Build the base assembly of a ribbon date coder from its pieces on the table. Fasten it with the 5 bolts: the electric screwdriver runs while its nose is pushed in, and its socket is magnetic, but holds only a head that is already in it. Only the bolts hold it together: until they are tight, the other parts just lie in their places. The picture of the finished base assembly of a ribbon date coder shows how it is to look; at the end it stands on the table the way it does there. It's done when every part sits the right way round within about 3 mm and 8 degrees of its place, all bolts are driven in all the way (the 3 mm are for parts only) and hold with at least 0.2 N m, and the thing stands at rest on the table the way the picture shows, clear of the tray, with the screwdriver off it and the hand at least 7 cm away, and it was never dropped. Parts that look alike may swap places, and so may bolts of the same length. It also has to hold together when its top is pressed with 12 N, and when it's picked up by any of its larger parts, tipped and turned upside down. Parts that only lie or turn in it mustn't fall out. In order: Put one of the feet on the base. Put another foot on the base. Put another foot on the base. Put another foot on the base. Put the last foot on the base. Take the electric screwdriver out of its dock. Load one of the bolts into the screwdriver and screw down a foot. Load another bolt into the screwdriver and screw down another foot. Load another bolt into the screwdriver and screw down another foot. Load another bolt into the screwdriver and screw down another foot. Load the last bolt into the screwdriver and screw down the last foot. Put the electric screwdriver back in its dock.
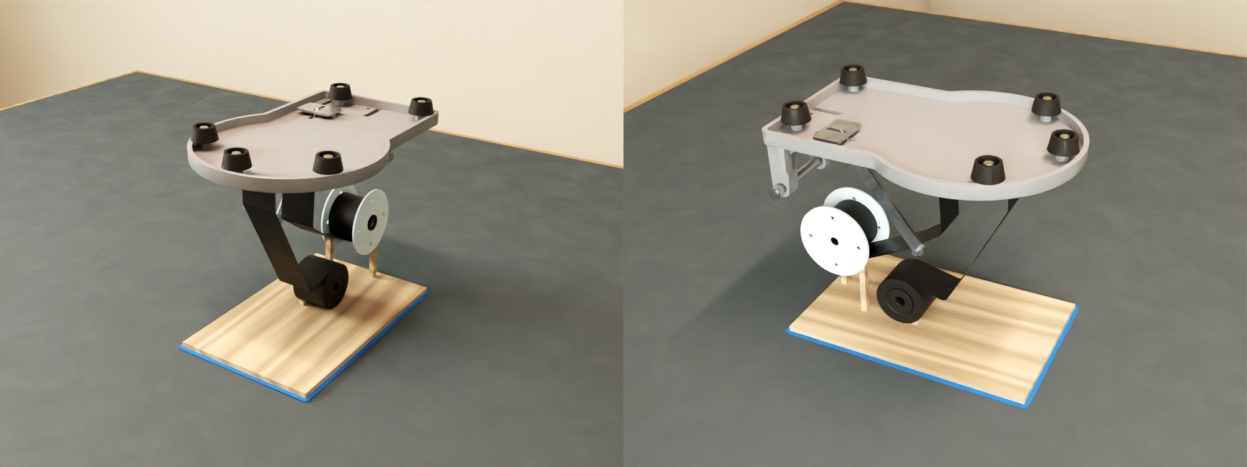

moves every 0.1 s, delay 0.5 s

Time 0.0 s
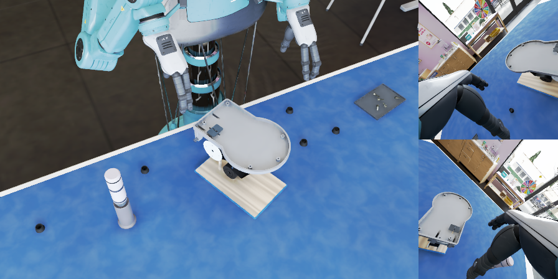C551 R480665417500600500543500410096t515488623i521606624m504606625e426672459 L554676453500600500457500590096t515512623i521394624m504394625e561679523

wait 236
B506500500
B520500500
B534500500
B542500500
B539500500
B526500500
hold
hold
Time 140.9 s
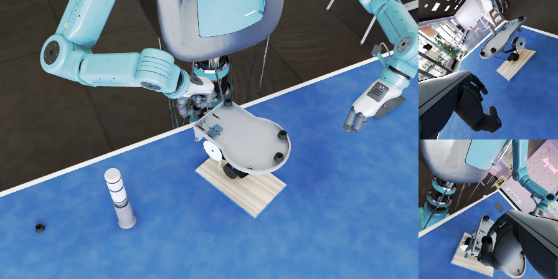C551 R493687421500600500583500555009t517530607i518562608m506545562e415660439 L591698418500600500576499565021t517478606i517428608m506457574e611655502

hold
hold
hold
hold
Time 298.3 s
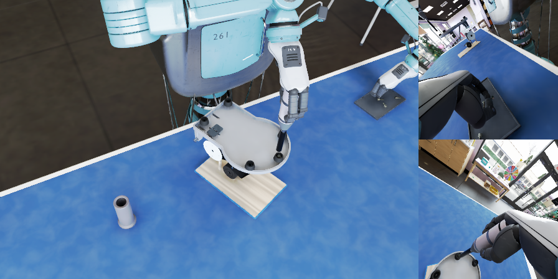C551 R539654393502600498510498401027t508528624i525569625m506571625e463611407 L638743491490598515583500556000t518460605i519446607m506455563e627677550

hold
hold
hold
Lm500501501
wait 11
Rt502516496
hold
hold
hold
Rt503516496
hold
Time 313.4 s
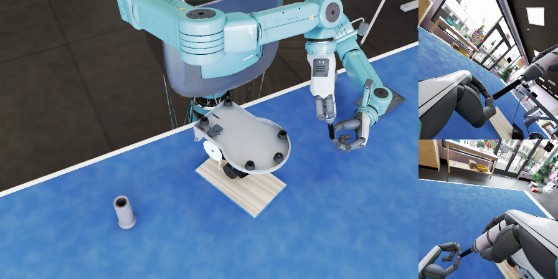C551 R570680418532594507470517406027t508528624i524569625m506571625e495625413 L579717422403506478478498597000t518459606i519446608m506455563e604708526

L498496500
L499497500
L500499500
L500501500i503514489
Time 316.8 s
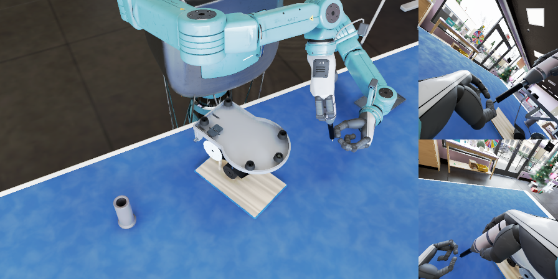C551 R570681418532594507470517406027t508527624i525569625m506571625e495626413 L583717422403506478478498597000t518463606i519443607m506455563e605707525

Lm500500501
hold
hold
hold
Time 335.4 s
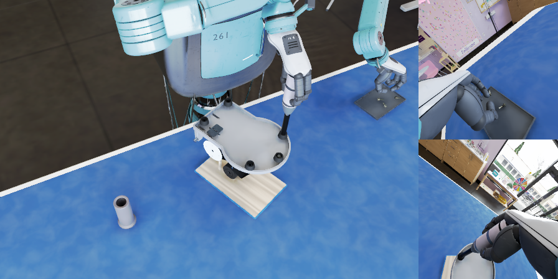C551 R544661411504600496527495404026t508528624i525568625m507570625e468614406 L641733483505598483404500471004t518467606i519439607m506456574e629670554

hold
R500514499
hold
R499514500
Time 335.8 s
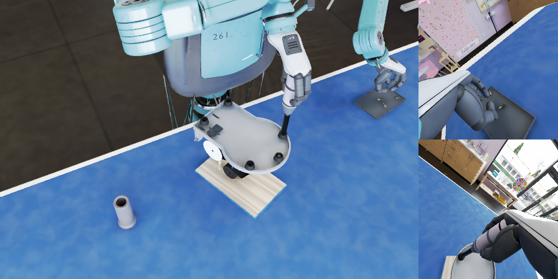C551 R544661411504600496527495404027t509528624i524568625m506570625e468615406 L641733484505598483404500471004t518467606i519439607m506456574e628670554

R499514500
hold
hold
R499514499
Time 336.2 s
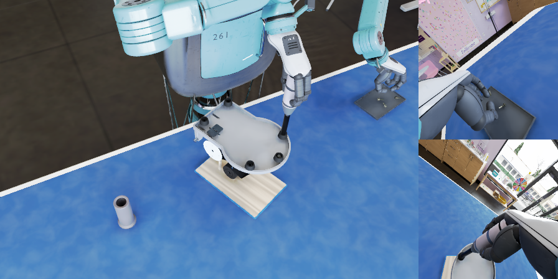C551 R544662411504600496527495404027t509528624i524568625m506570625e468615406 L641733484505598482404500471004t518467606i519439607m506456574e628670554

hold
hold
hold
R499514500
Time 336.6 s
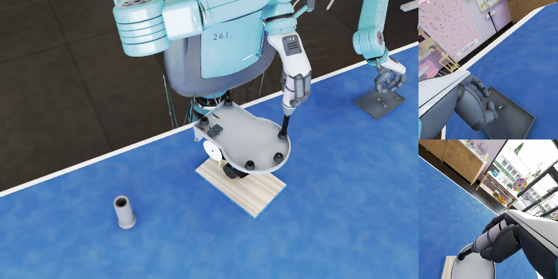C551 R544662411504600496527495404026t506528623i524568625m507571625e468615406 L641733484505598482404500471004t518467606i519439607m506456574e629670554

hold
hold
hold
hold
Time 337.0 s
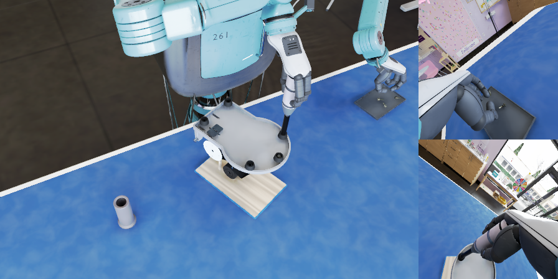C551 R544662411505600495527494404026t507528623i524568625m507571625e468615406 L641733484505598482404500471004t518467606i519439607m506456574e629670554

hold
hold
hold
hold
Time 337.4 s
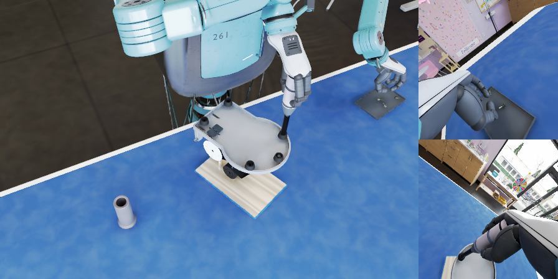C551 R544662411505600496527494404026t507528623i524568625m507571625e468615406 L641733484505598482404500471004t518467606i519439607m506456574e629670554

R499510500t509521494i498491498m499489497
R499503500t509520495m499490497
R499495500t509519495i498492498
R500486500t507519495
R500483501
R501479500t503519494m500492497
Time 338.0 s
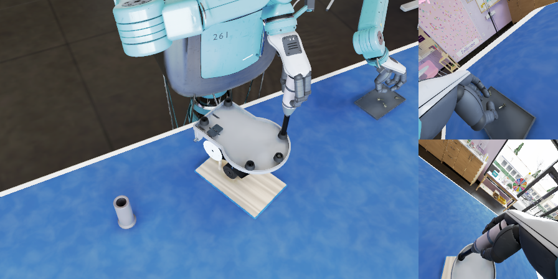C551 R544662411504600496527495404026t507528623i524568625m507571625e468615406 L641733484505598482404500471004t518467606i519439607m506456574e629670554

R500486500t501519494
hold
Rt501518495
hold
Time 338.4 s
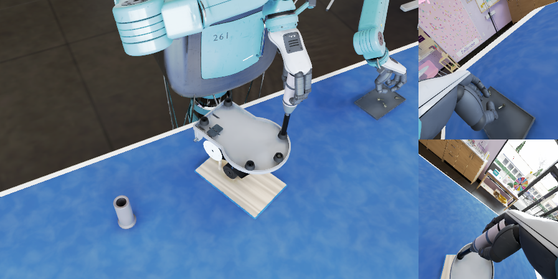C551 R544659411503600497527496404028t512527624i524569626m506570625e468614407 L641733483505598483404500471004t518467606i519439607m506456574e629670554

hold
Rt502518495i499491498
hold
Rt501518495
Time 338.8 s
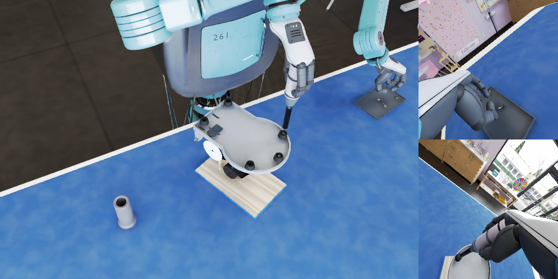C551 R544654411503600497527496404028t511527624i524569626m506570625e468612408 L641733483505598483404500471004t518467606i519439607m506456574e629670554

Ri499492498
hold
hold
Rt503517495
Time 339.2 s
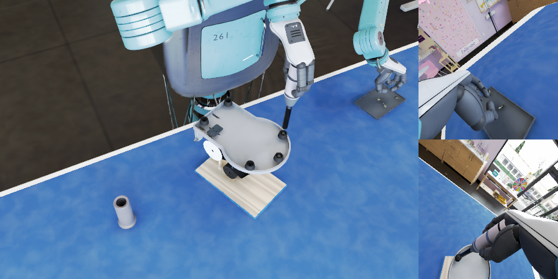C551 R544654411504600497527496404027t510527624i524569626m506570625e468612408 L641733483505598483404500471004t518467606i519439607m506456574e629670554

hold
hold
hold
hold
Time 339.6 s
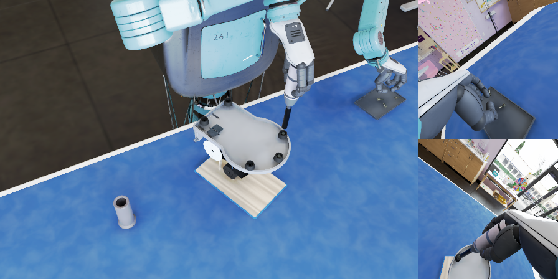C551 R544654411504600497527496404027t509528624i525569625m506571625e468612408 L641733483505598483404500471004t518467606i519439607m506456574e629670554

hold
hold
Rt502517495
hold
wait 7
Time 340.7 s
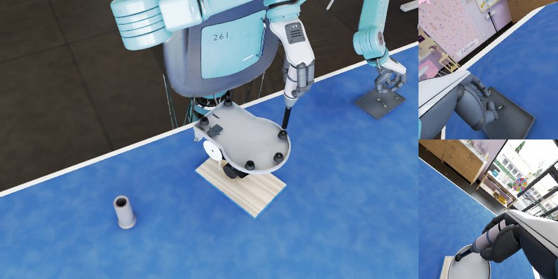C551 R544654411504600497527496404027t508528624i525568625m506571625e468612408 L641733483505598483404500471004t518467606i519439607m506456574e629670554

hold
hold
Rm501491497
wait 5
Rt504517495
hold
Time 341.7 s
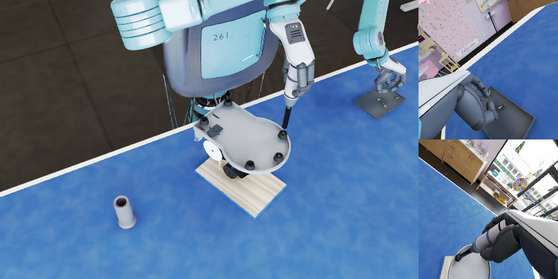C551 R544654411504600497527496404027t508528624i525568625m507571625e468612408 L641733483505598483404500471004t518467606i519439607m506456574e629670554

hold
hold
hold
hold
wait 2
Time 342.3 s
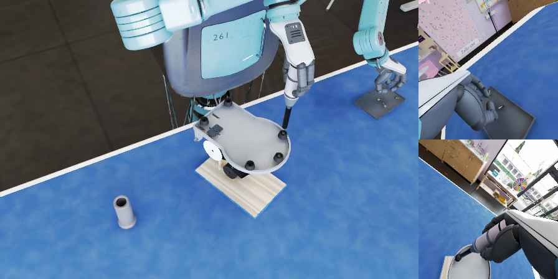C551 R544654411504600497527496404027t508528624i525568625m507571625e468612408 L641733483505598483404500471004t518467606i519439607m506456574e629670554

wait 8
Rm499491497
hold
hold
hold
hold
hold
L500502500
L501508499
L501514497
L501518496
L500518497
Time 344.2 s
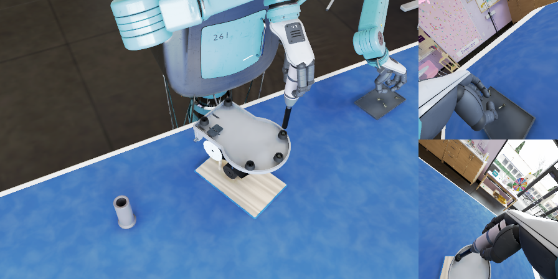C551 R544654411504600497527496404027t508528624i525568625m507571625e468612408 L641733483505598483404500471004t518467606i519439607m506456574e629670554

L500517498
L500515499
L500512500
L500507501
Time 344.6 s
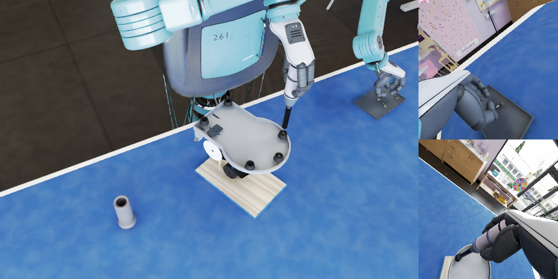C551 R544654411504600497527496404027t508528624i525568625m507571625e468612408 L642737483505598483404500471004t518467606i519439607m506456574e628673553

L500503500
hold
hold
hold
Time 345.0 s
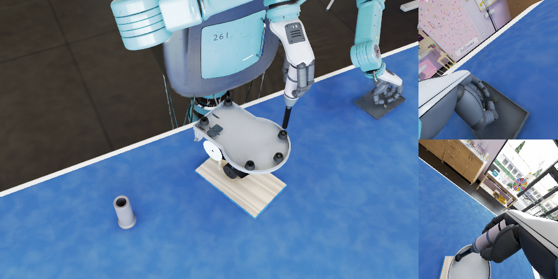C551 R544654411504600497527496404027t508528624i525568625m507571625e468612408 L642744482505598483404500471004t518467606i519439607m506456574e625679552

hold
L500501500
L500502500
L500504500
L500505500
L500505500
L501506501i499500501
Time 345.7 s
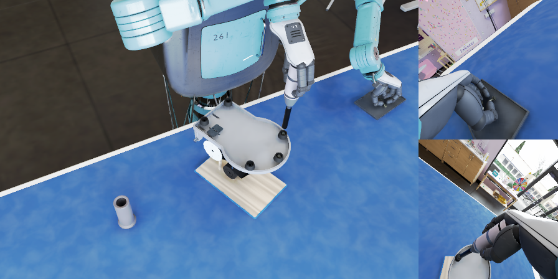C551 R544654411504600497527496404027t508528624i525568625m507571625e468612408 L642746482505598483404500471004t518467606i519439607m506456574e625680552

Rt504517495 L500500500
L500500501t500501502
hold
hold
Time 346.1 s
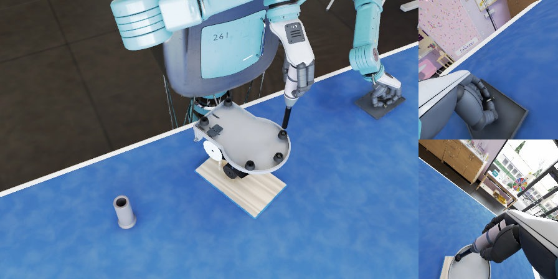C551 R544654411504600497527496404027t508528624i525568625m507571625e468612408 L642747482505598482404500471003t517466606i519439607m506456574e624680552

hold
hold
Lt500499500i500502500
hold
